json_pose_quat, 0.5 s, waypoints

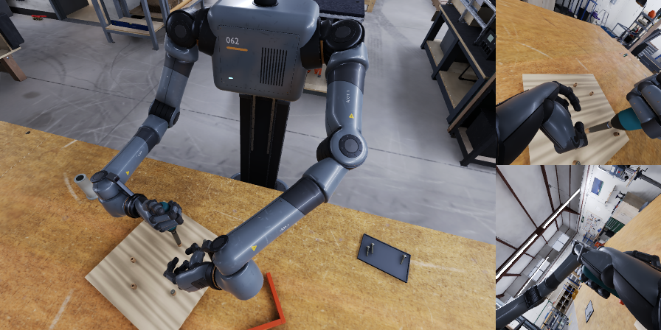R 505 -87 1018, -52 83 22, 86 51 11, 0, tips 69 94 79, 24 45 85, 6 40 80, -12 35 73. L 590 -82 881, -64 -59 -49, -77 52 38, 10, tips 17 -28 108, 26 -65 109, 6 -44 75, -13 -40 67. Base. Camera 780 136 1542, -63 -15 -76, -25 97 2
{"right": {"position": [0.505, -0.087, 1.018], "rotation": [0.659, -0.273, -0.564, -0.416], "gripper": 0.000, "thumb": [0.069, 0.094, 0.079], "index": [0.024, 0.045, 0.085], "middle": [0.006, 0.040, 0.080], "ring": [-0.012, 0.035, 0.073]}, "left": {"position": [0.590, -0.082, 0.881], "rotation": [0.499, 0.486, -0.713, 0.074], "gripper": 0.010, "thumb": [0.017, -0.028, 0.108], "index": [0.026, -0.065, 0.109], "middle": [0.006, -0.044, 0.075], "ring": [-0.013, -0.040, 0.067]}, "base": [0.000, 0.000, 0.000]}

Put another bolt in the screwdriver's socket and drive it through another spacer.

{"right": {"position": [0.506, -0.086, 1.012], "rotation": [0.659, -0.274, -0.564, -0.415], "thumb": [0.066, 0.095, 0.079], "index": [0.024, 0.044, 0.079], "middle": [0.006, 0.041, 0.074], "ring": [-0.012, 0.036, 0.067]}, "left": {"index": [0.025, -0.065, 0.109], "middle": [0.006, -0.044, 0.074]}}
